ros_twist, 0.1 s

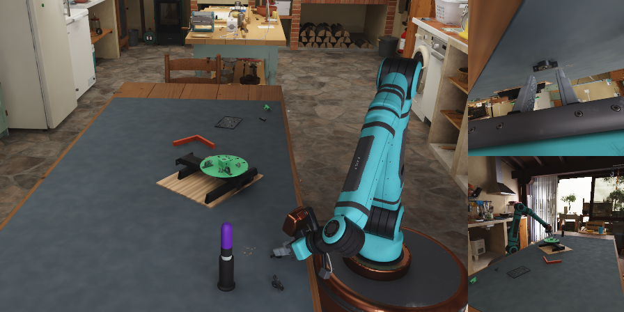R 457 441 32, 63 -51 -58, 63 78 1, 33. Base. Camera 526 1553 846, 6 -90 -43, -100 -7 1

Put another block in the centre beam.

twist: {linear: {x: 0.003, y: -0.001, z: -0.007}, angular: {x: 0.00, y: 0.00, z: 0.00}}
gripper: {position: 0.036}
cmd_vel: {linear: {x: 0.000, y: 0.000}, angular: {z: 0.00}}
